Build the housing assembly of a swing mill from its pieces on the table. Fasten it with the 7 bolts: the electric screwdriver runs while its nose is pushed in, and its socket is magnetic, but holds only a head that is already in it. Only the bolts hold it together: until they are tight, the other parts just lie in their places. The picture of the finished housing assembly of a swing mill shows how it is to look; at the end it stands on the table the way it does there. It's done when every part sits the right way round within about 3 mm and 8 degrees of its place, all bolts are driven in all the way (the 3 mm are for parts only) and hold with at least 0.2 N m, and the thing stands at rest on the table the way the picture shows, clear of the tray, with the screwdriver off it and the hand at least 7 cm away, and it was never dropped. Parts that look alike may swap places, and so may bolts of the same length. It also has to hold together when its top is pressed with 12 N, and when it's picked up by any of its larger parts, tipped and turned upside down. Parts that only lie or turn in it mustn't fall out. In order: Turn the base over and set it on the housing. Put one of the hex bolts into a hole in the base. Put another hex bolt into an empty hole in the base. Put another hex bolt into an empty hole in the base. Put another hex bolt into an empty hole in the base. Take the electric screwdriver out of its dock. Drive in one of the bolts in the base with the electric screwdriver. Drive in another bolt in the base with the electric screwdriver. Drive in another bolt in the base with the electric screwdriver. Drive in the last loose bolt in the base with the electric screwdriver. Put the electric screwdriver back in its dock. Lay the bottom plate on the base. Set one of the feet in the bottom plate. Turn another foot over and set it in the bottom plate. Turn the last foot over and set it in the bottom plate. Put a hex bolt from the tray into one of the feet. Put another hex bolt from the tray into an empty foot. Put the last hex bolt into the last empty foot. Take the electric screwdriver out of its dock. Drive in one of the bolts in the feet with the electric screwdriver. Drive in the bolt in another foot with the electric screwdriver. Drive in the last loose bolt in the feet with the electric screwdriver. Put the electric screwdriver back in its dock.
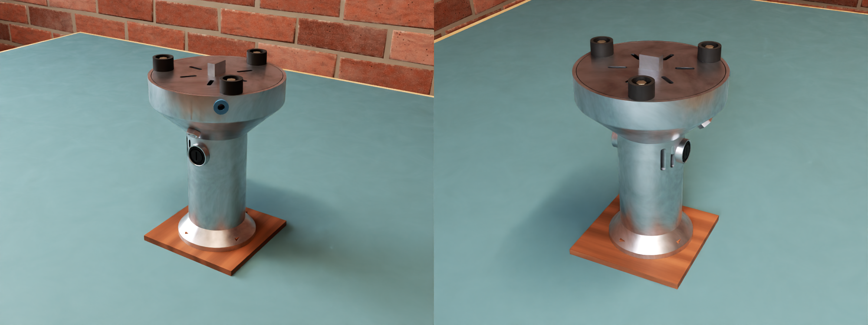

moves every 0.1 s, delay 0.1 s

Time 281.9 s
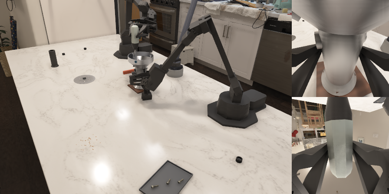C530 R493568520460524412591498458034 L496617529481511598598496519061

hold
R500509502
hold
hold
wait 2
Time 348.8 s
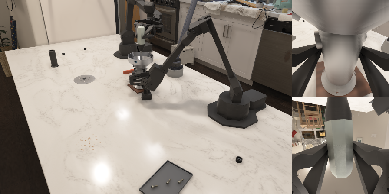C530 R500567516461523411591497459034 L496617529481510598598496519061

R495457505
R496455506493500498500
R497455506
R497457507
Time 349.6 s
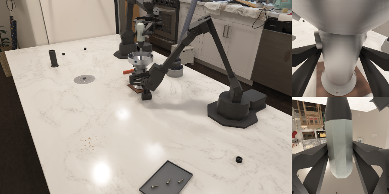C530 R500563516461524411591497459034 L496617529481510598598496519061

R476430520488503495500
R461430528488505496500
R448435535489508496500
R437446541491511497500
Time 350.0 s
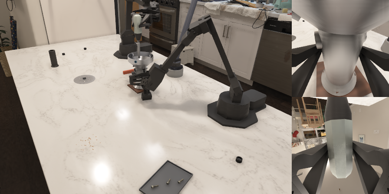C530 R492552520458520411589492456034 L496617529481510598598497519061

R432455544492513497500
R429460546493516497500
R428464548493518497500
R427467550494520498500
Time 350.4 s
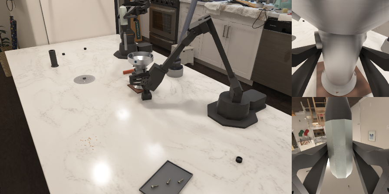C530 R473546531446519418582489443034 L496617529481510598598497519061

R426472550494521498500
R425475550495522498500
R425478550495523498500
R426480550495524498500
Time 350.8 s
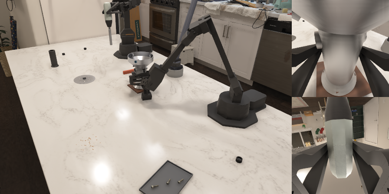C530 R455544541431520430569488429034 L496617529481510598598496519061

R427482551495525498500
R429484551495526499500
R431486551495527499500
R432490547497528500500
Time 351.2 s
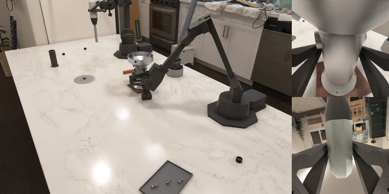C530 R433544554416521450548487413034 L496617529481510598598497519061

R432493543498529500500
R432496541498529500500
R431499539498530500500
R431499541498530501500
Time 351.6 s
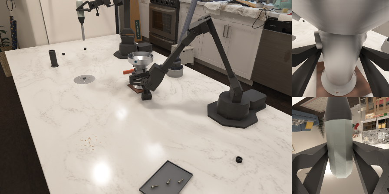C530 R410546568404523481516487402034 L496617529481510598598497519061

R430499543499531501500
R431499544499531501500
R432500545498532501500
R433502546498531502500
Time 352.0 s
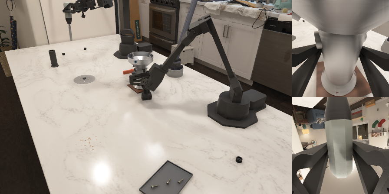C530 R391549579403524509488489401034 L496617529481510598598497519061

R435504546498530502500
R436505545499527502500
R437507544499524502500
R439510544500522501500
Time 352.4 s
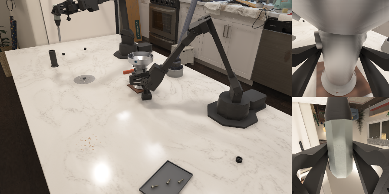C530 R371554592411524538459489409034 L496617529481510598598497519061

R442513542501519501500
R451517536502516500500
R461517528503512500500
R475512519503508500500
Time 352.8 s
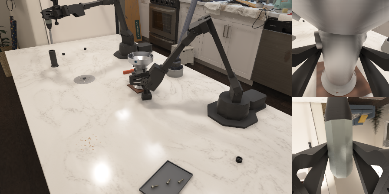C530 R353563604421525556441493420034 L496617529481510598598497519061

R486504511
R494495506501502502500
hold
hold
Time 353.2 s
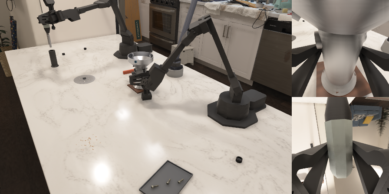C530 R350568606424525559438497422034 L496617529481510598598497519061

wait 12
R500486503499500503500
R501487504
R501499503
R501516502500499502500
R500534501
R499547501501499501500
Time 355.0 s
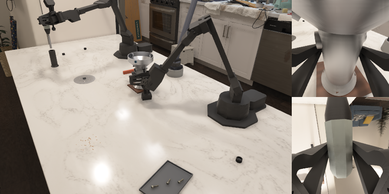C530 R350572606424525559438496422034 L496617529481510598598497519061

R498549500
R498544500
R498531501
R499517501
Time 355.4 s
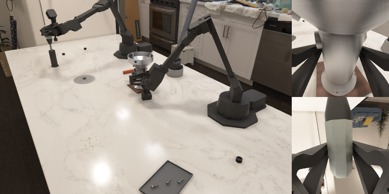C530 R350587606424526559438497422034 L496617529481510598598497519061

R499505501
R498497501500499502500
hold
hold
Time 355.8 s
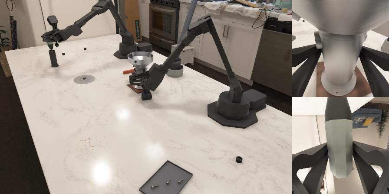C530 R350594606424526559438498422034 L496617529481510598598497519061

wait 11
R499489501499500502500
R500487501498499503500
R500487500
R500489500498498503500
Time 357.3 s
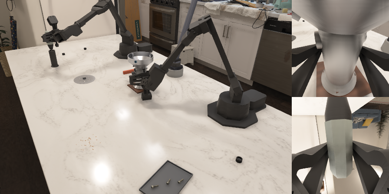C530 R350595606424526559438498421034 L496617529481510598598497519061

R500490500498498503500
R500491500498497503500
R500490500
R499489500498497504500
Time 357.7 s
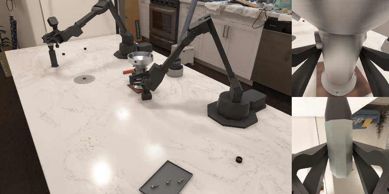C530 R350597606423527558439498421034 L496617529481510598598497519061

R499488500499497504500
R499488500499497504500
hold
R499485500498498504500
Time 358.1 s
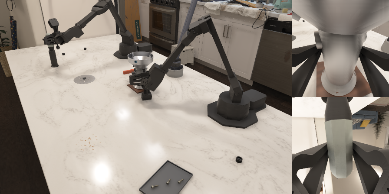C530 R350599606422527556441498419034 L496617529481510598598497519061

hold
hold
hold
hold
hold
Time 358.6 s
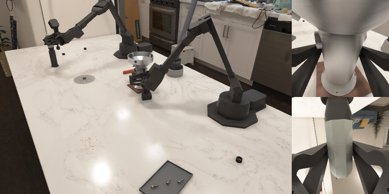C530 R350599606421527555442498419034 L496617529481510598598497519061

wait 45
R499483501498499503522
hold
R499483500498500503500
R502480499
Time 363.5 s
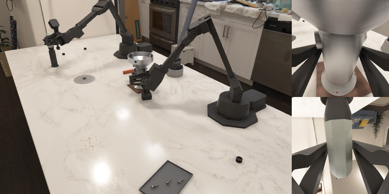C530 R350599606421527555442498418045 L496617529481510598598497519061

R505475497497501504500
R514470491496501504500
R523465482
R529460477494500505500
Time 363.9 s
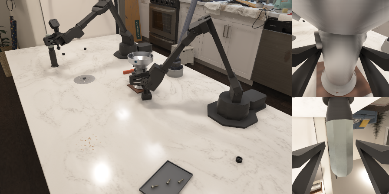C530 R351599605422527556442499419056 L496617529481510598598497519061

R531457475494499505495
R530457475488498503500
R530457474481497500496
R532463471472496495500
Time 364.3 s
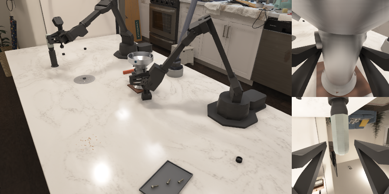C530 R361593597421529554442495419048 L496617529481510598598497519061

R535471466466495489496
R538482462462494484500
R541490460460494481496
R542496459460495479500
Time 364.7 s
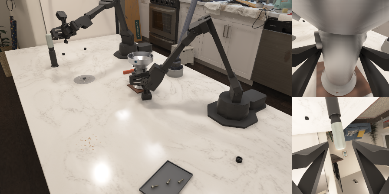C530 R370591589425551542443481420043 L496617529481510598598497519061

R542500457460497477496
R543504459462499475500
R543507462463502474500
R543508465464504473500
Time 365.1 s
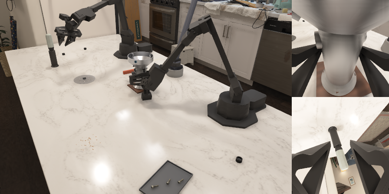C530 R385599575445583511437468429035 L496617529481510598598497519061

R542511466466507472500
R541520465469510471500
R540529464472512469503
R538535465475515469500
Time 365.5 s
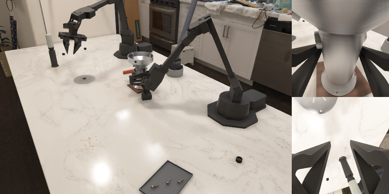C530 R396606565470595487424469443035 L496617529481510598598497519061

R535541467478517468496
R532539471484515473500
R528536475490510479500
R521528482495506486500
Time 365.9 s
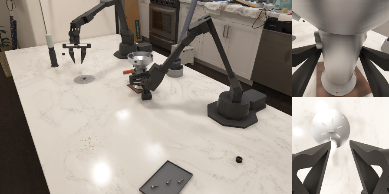C530 R408618555499594467409485462034 L496617529481510598598497519061

R514519488
R509510493
R504503496499500499500
hold
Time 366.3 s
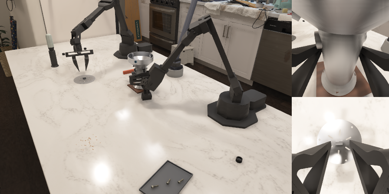C530 R413626550508593463406495467034 L496617529481510598598497519061

hold
hold
hold
R501497498
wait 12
R501498498
R501502498
R501508499
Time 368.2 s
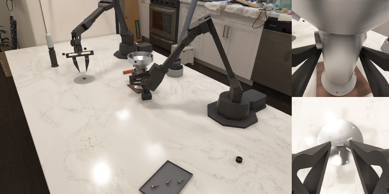C530 R414627550508593463406496467034 L496617529481510598598497519061

R502517500
R502522501
R502521500500500501500
R501516499
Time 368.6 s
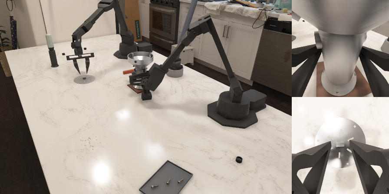C530 R414631550508593463406495467034 L496617529481510598598497519061

R501510499
R501506499
hold
R501500498
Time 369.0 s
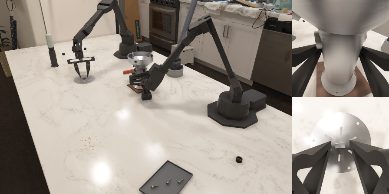C530 R414636551508593464406495467034 L496617529481510598598497519061

hold
R501498498499500500466
hold
hold
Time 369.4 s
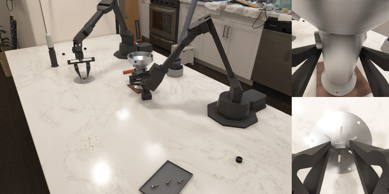C530 R414637551508593464406495467033 L496617529481510598598497519061

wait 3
R500496498
R499485496497499502500
R497471494495499503500
R497465493
R497462493
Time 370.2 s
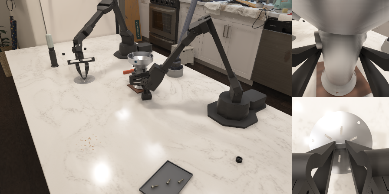C530 R414637551508593464406495467017 L496617529481510598598497519061

R495462492494500504500
hold
hold
hold
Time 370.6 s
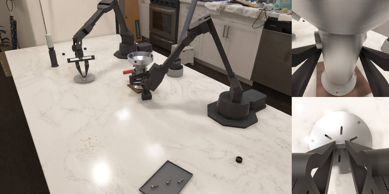C530 R414634551508593464406495467017 L496617529481510598598497519061

R496473492
hold
hold
hold
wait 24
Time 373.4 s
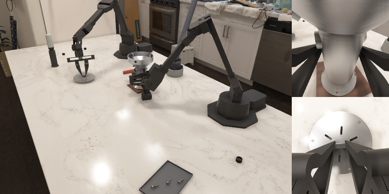C530 R414633551508593464406495467017 L496617529481510598598497519061

hold
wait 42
R497475494 L501502499499500500500
R497473495 L499493499500500502500
R497467495 L498488499501500502514
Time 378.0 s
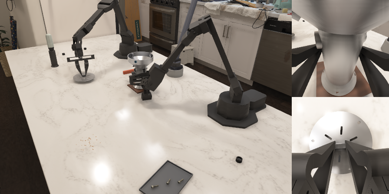C530 R414633551508593463406495467017 L496617529481510598598497520061

R498456495493500504500 L498487499
R502444495491499505500 L498485498501500503500
R507434495489498507500 L500481494501500504500
R517427495489498507500 L502478487501500505500
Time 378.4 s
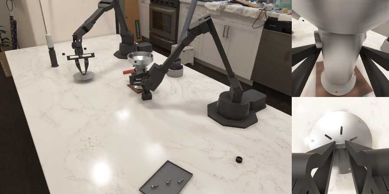C530 R414627551507592461406493467017 L496617529481511598598496519066

R528424495489497506500 L505476475
R538421493489498504500 L507474466
R545420490490498502500 L509472459
R551423488492498501500 L509467458
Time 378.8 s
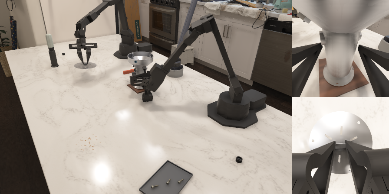C530 R420612549504589455407487466017 L497615523481510598598497519066

R556428487493498500500 L508461461500499505500
R561432486494497499500 L501457464499498507496
R566438486495497499500 L490454465498496510500
R569447486497496498500 L478457462496494512497
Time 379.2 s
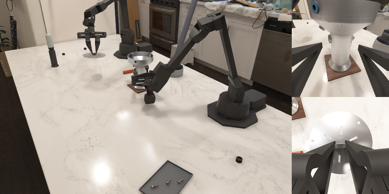C530 R436597546507588454407489465017 L499609511480510598598498520063

R570459485499496498500 L468464454493490511500
R571467485501496497500 L464473445490487508497
R572468484501497497500 L467481436488484504500
R573472484502497497500 L472487431487483502497
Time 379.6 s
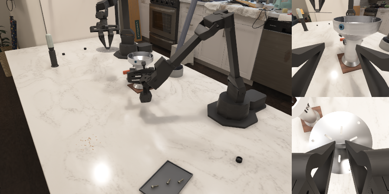C530 R457588541511589456408493462017 L492602499472514595596505528057

R573475484502497498500 L479490427487482500500
R574478484502497498500 L487492427488481498497
R574481485501496499500 L496494427488480496500
R575485486500494499500 L503495427489480495497
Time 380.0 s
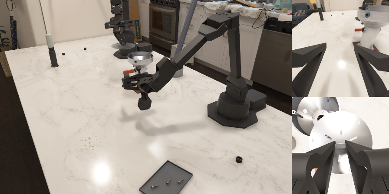C530 R479582537515591461408498461017 L485604478457527586590504544051

R575488486498491499500 L510496427489479494500
R570493487497489499500 L516497428490479493497
R562499488498489499500 L520497430490478493500
R548502491498491500500 L524496432491478493500
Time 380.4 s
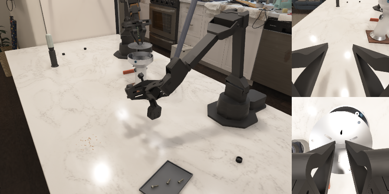C530 R504581532519591463412499452017 L487607454442542570577501564045

R531502494499495500500 L529496433491477493500
R517499497 L534497434491477493495
R508495498498499499500 L538497435491477493500
L541497437491477492497
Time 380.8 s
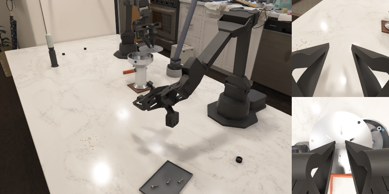C530 R513585530521592466415499447017 L495609436434552554563499578040

L545497440492476492500
L549497443492476492500
L553498445492475492500
L556499448493475491500
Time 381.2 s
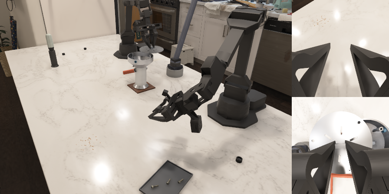C530 R513585530521592466415500447017 L510612416430564530539499592037

L558500451493475491500
L560501455494475491500
L562502459494475491500
L565503464495474491500
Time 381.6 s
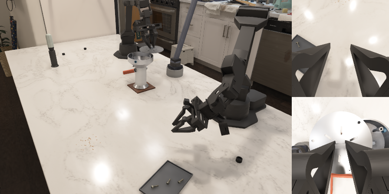C530 R513585530521592466415500447017 L527615401432573509513500599037

L568503469495474491500
L570504475496474491500
L572505482496473491500
L572507488498473491500
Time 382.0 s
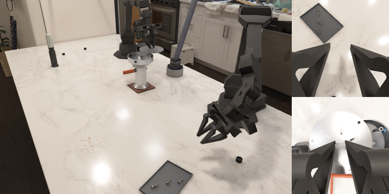C530 R513585530521592466415500447017 L545618393440579493489501599037

L570509494500473492500
L565513500503475494500
L556519504506478496500
L543521505507483498500
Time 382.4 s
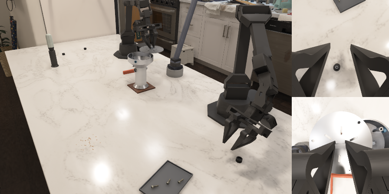C530 R513585530521592466415500447017 L566623391451585479462501593037

L528517504506488500500
L516514503505493500500
hold
hold
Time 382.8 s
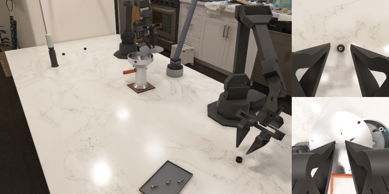C530 R513585530521592466415500447017 L577628392456587478449496586037

hold
L502501500
hold
hold
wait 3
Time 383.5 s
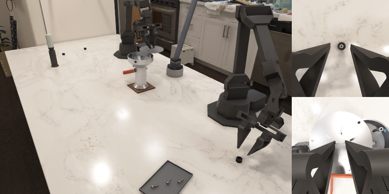C530 R513585530521592466415500447017 L578629393456587479448495585037

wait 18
R497490497498500498500
R490491494499500497500
R481492491499500495500
R473492488500501493500
R469493487500501492500
